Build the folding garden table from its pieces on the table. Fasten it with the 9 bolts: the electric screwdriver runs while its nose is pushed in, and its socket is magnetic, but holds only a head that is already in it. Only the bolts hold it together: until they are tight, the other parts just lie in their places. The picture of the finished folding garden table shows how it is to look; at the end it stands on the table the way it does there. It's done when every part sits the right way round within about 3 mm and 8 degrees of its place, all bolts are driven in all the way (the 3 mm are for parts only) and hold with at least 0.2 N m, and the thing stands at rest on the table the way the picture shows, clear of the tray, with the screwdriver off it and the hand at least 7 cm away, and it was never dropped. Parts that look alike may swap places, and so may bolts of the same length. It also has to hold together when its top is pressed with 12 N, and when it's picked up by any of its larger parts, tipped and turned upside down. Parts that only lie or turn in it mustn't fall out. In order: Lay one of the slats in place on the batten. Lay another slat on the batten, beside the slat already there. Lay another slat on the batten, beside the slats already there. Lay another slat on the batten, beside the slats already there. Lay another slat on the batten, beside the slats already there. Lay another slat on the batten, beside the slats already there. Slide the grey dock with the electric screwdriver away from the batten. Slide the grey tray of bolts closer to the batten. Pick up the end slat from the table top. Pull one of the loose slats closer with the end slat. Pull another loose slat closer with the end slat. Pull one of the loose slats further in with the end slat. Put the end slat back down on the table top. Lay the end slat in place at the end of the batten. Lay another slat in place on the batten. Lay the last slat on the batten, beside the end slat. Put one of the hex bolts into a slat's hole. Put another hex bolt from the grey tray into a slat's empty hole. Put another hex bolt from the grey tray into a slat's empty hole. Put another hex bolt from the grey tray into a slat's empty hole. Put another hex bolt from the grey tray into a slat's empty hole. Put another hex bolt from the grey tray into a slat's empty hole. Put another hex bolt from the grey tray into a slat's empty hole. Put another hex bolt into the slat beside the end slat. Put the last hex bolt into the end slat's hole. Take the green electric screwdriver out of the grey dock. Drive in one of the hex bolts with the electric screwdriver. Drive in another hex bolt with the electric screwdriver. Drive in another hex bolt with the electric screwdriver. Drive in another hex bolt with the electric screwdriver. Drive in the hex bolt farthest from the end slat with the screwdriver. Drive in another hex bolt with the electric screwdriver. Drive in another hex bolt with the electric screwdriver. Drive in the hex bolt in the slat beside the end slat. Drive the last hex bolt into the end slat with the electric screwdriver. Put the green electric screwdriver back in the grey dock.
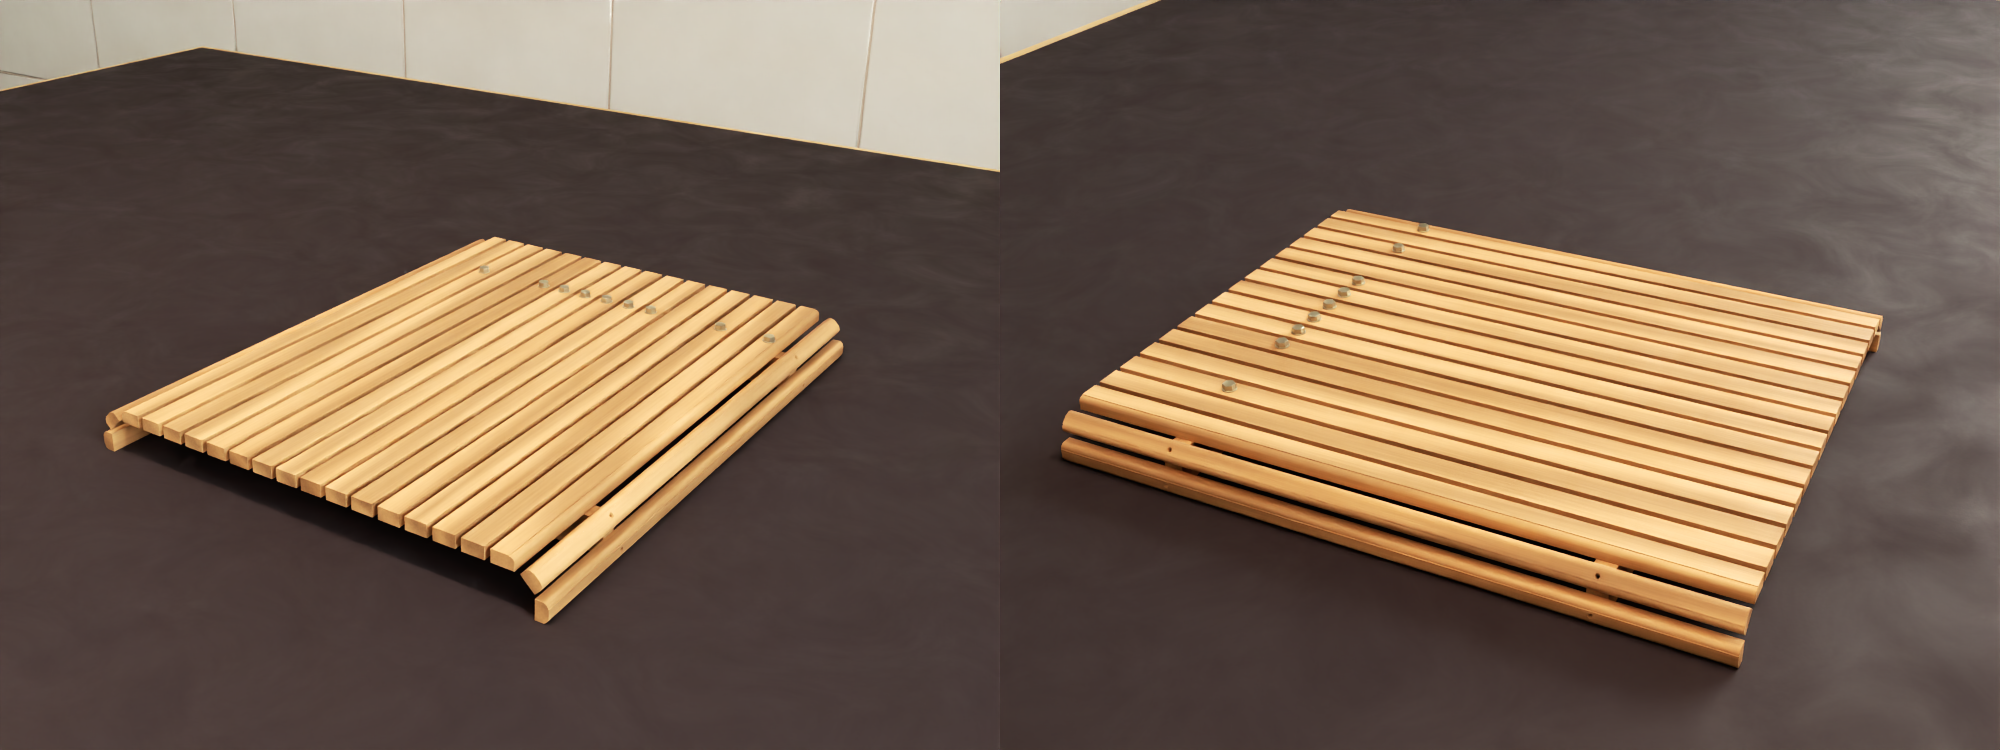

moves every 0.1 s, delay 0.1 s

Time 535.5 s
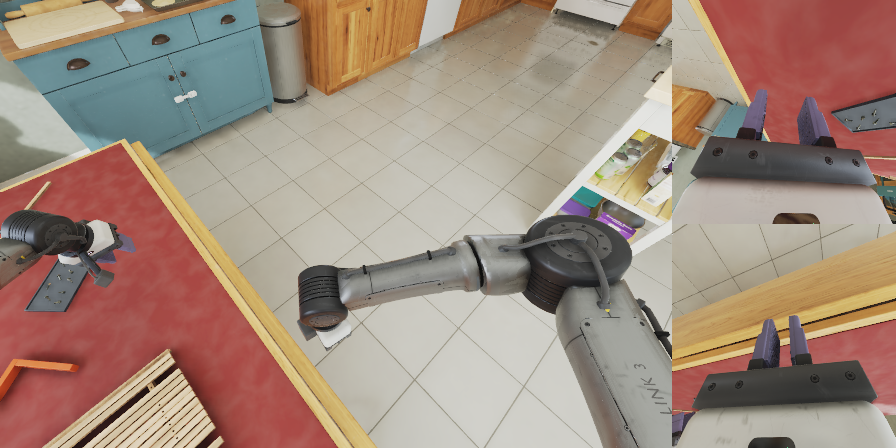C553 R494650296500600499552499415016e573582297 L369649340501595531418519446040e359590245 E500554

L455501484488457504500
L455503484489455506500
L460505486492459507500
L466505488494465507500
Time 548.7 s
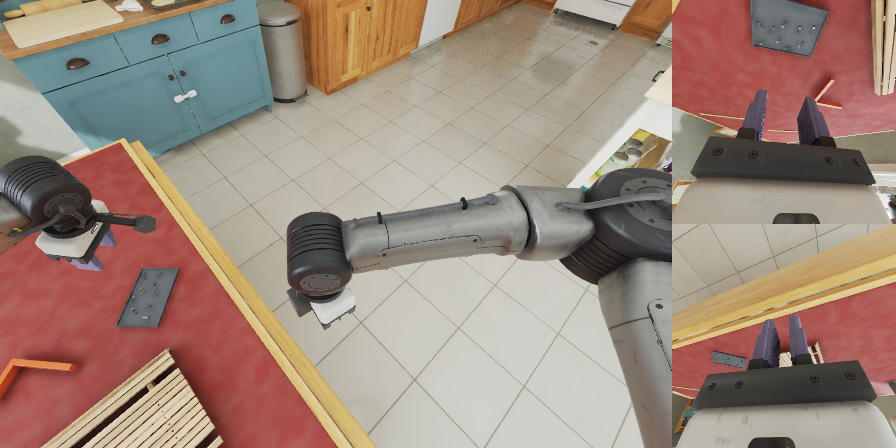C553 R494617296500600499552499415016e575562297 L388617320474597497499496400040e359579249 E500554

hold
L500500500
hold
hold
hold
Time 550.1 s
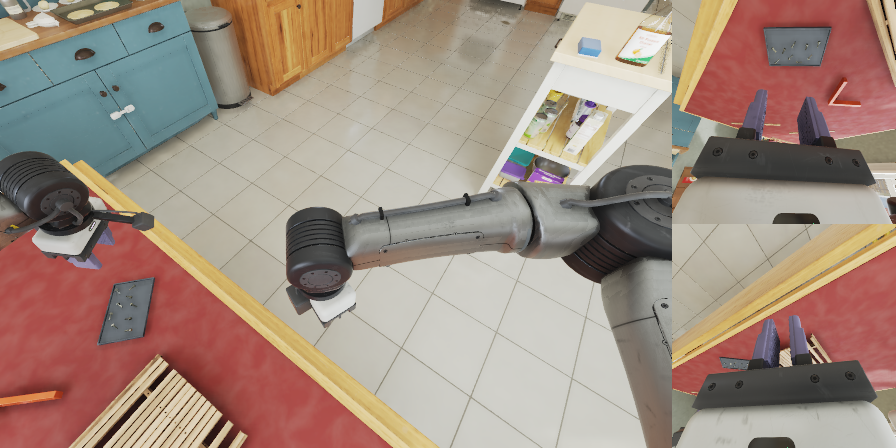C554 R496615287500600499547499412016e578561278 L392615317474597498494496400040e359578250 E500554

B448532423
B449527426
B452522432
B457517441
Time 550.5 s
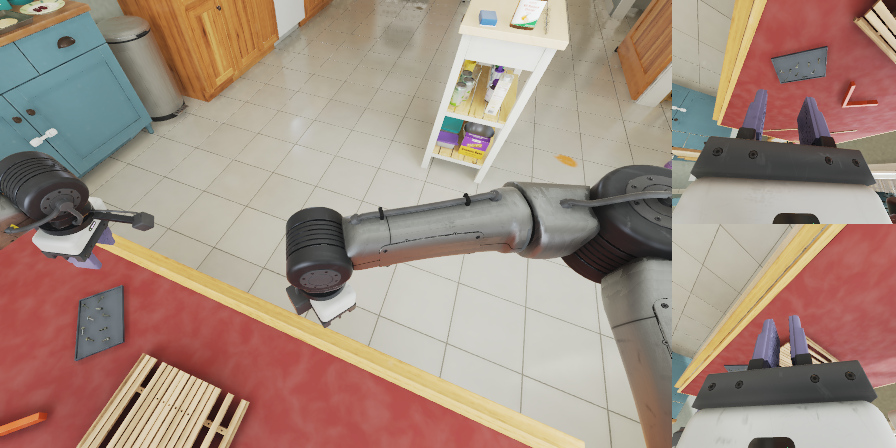C554 R498614289500600499549499413016e580560287 L393615317474597497496496400040e362577248 E500554

B465512452
B474508464
B483504476
hold
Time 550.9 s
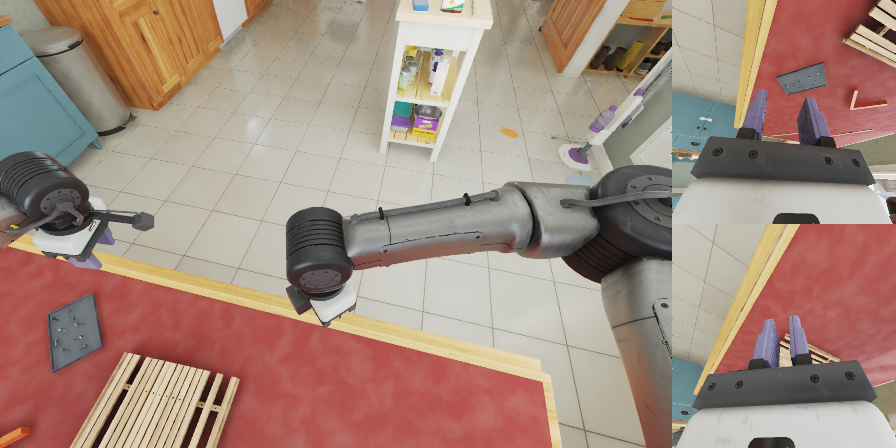C554 R495613293500600499550499413016e576558293 L390613320474597497497496400040e359576251 E500554

hold
hold
hold
hold
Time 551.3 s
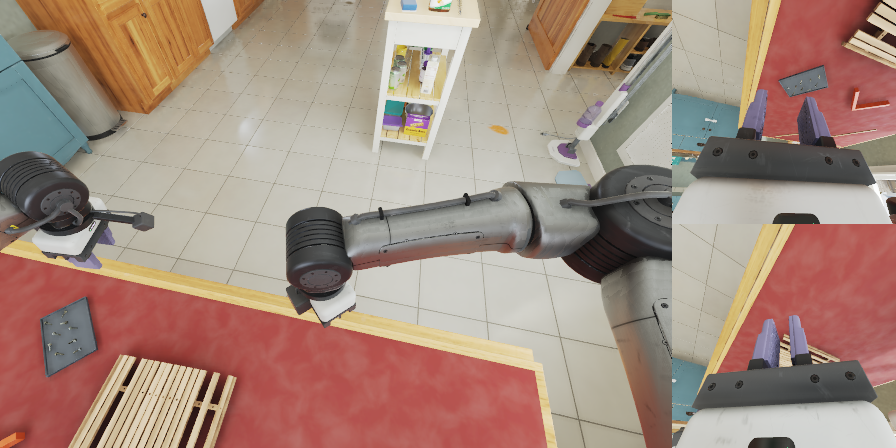C554 R494616295500600499551499414016e575561294 L388616320474597497498496400040e359579250 E500554

hold
hold
hold
hold
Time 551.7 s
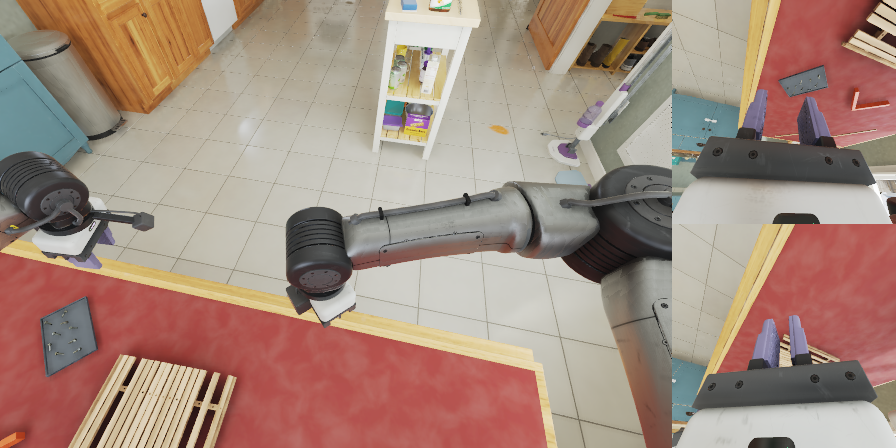C554 R494616294500600499551499414016e575561294 L388616320474597497498496400040e359579250 E500554

hold
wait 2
R500502500 L500502500
R500506500 L500506500e500506500
R500513500 L500513500e500513500
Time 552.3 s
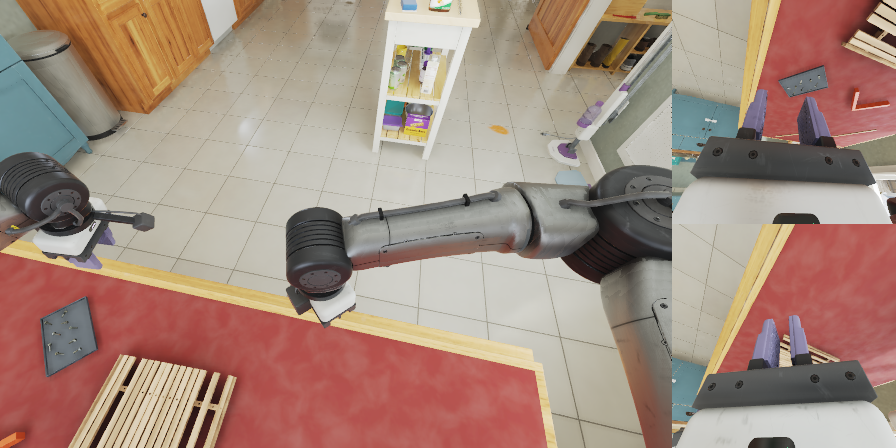C554 R494616294500600499551499414016e575562294 L388617320474597497498496400040e359579250 E500554

R500519500e500520500 L500519500e500520500
R500524500e500525500 L500524500e500525500
R500528500e500529500 L500528500e500530500
R500532500e500532500 L500532500e500533500
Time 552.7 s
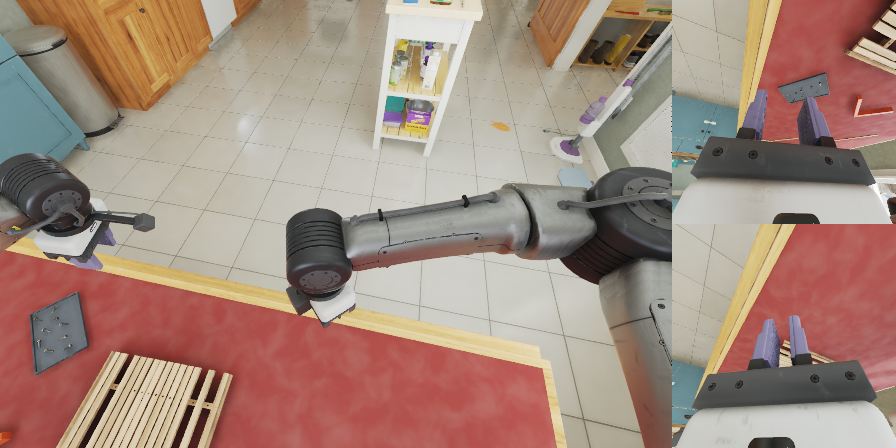C554 R494617294500600499552499415016e576561296 L388618318474597496500496400040e360579247 E500554

R500535500e500534499 L500535500e499535500
R500536500e500536499 L500536500e499536500
R500535500e500536499 L500535500e498536501
R500533500e500534499 L500534500e498534501
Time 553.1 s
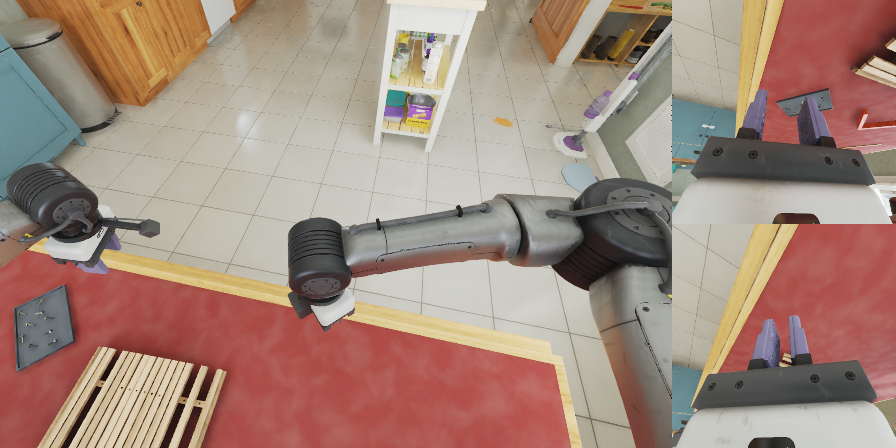C554 R494623292500600499553499415016e575567295 L388624315474597496501496400040e360584244 E500554

R500531500e500531499 L500531500e497531501
R500527500e500527498 L500527500e497528502
R500521500 L500521500e496523502
R500515500 L500515500e496517502
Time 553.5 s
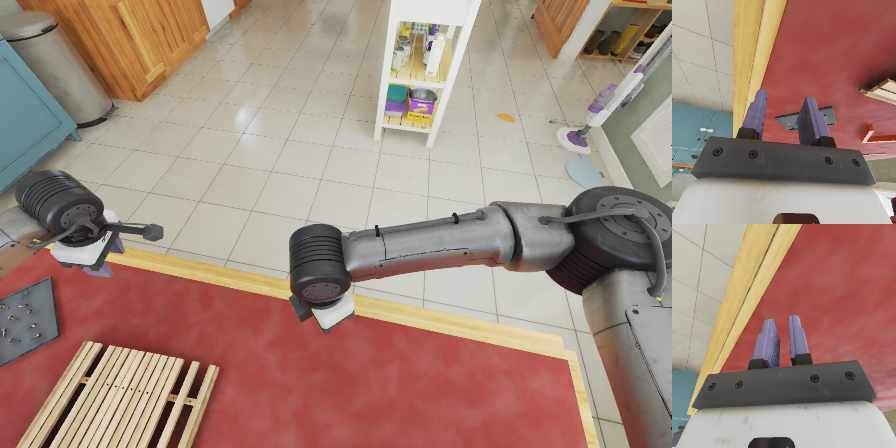C554 R492621290500600499552499414016e574566291 L386622315474597496499496400040e358583244 E500554

R500509500 L500509500
hold
L500500500
hold
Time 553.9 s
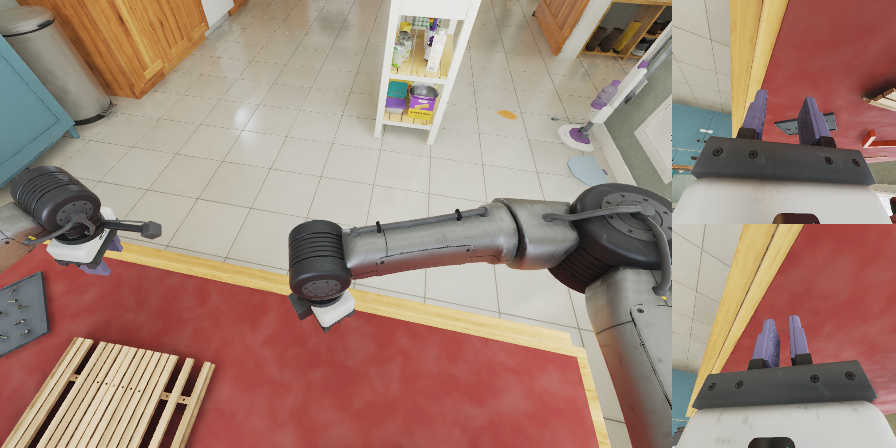C553 R494621294500600499551499414016e575567295 L388622319474597497499496400040e359584248 E500554

hold
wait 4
E503500
E516500
E541500
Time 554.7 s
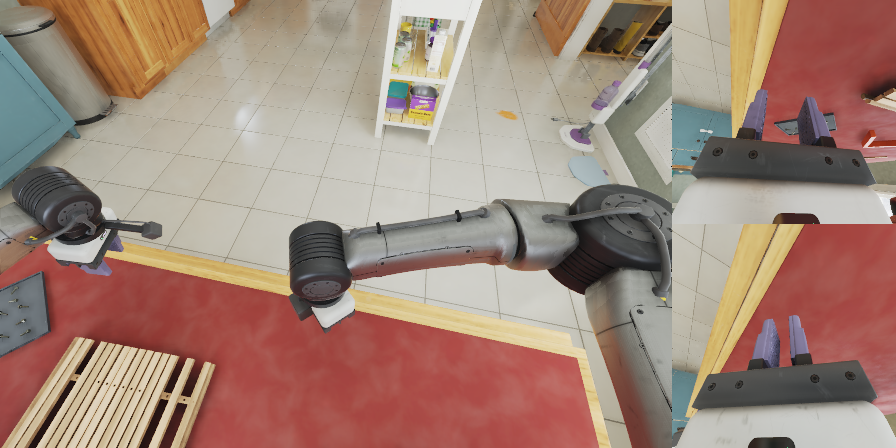C553 R494621294500600499551499414016e575568294 L388622319474597497499496400040e359584248 E500554

E572500
E604500
E631500
E650500
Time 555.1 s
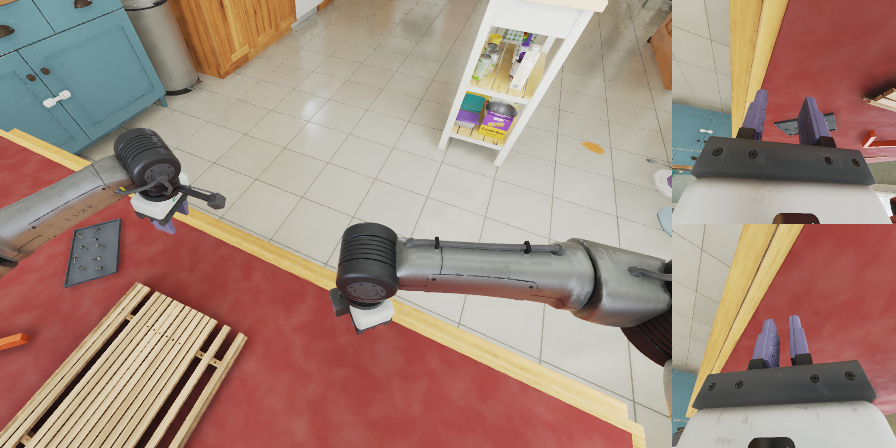C554 R508622290500600499529499404016e588569271 L412623339474597503475496403040e367585278 E518554

E660500
E661500
E653500
E636500
